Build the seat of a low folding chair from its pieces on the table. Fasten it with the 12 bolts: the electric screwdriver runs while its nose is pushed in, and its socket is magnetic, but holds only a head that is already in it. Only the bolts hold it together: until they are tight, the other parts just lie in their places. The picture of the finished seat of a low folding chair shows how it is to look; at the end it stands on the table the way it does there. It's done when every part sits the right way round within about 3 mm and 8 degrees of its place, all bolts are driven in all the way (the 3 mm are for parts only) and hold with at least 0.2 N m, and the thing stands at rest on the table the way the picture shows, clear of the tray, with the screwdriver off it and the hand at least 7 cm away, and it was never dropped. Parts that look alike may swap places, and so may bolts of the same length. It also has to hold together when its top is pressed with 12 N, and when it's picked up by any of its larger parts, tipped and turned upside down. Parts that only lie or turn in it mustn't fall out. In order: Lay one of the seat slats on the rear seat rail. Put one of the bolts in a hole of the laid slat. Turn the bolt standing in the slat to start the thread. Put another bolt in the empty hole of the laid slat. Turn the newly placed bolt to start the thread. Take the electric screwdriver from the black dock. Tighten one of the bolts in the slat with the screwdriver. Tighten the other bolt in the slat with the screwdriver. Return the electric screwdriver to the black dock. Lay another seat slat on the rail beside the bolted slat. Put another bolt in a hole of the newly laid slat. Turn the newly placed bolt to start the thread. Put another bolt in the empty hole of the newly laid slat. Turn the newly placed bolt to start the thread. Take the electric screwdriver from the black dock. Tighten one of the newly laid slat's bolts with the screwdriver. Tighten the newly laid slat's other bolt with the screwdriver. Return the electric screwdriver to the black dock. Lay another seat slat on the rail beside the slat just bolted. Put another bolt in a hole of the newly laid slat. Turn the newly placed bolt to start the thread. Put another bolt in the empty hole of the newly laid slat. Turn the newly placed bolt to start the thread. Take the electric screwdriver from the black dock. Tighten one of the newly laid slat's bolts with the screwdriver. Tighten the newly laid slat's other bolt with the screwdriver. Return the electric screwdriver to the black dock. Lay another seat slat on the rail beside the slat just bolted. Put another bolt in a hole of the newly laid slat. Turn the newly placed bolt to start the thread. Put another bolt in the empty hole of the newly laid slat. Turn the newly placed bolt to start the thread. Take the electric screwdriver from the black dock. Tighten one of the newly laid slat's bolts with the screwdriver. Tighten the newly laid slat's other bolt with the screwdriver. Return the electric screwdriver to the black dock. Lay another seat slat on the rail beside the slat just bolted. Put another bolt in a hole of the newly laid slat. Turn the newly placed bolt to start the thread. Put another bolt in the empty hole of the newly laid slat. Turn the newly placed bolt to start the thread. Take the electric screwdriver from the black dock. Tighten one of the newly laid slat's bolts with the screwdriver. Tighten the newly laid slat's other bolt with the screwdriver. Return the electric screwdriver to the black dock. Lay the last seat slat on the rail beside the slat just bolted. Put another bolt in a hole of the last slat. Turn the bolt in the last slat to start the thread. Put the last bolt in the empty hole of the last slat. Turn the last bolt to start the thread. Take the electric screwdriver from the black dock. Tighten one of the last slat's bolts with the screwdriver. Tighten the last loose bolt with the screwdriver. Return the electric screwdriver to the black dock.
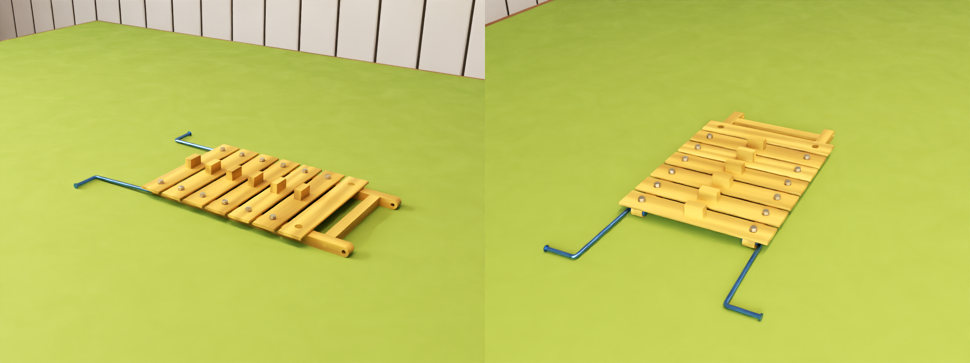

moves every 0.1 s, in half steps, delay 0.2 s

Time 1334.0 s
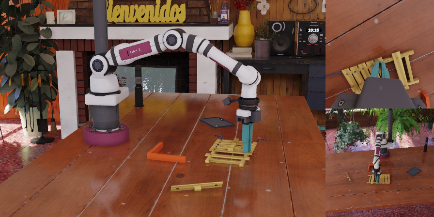C513 R568625614500600497431498428006

R500502498498508500500
R500502498498550500500
R500502498498590498500
R500502498498608498500
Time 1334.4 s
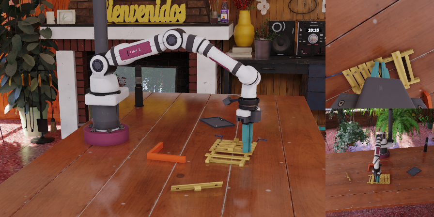C513 R568625614500600497426498433006

R500502498498610498500
R500502498498612500500
R500502498498614500500
R500502500498612498500
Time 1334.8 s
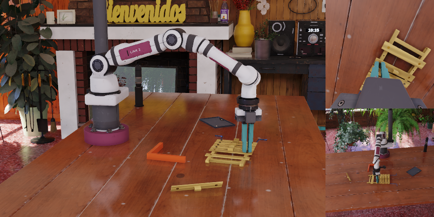C513 R569625615498600497401498516006

R500502500498612498500
R498502500498612498500
R498502500498612500500
R498502500500612500500
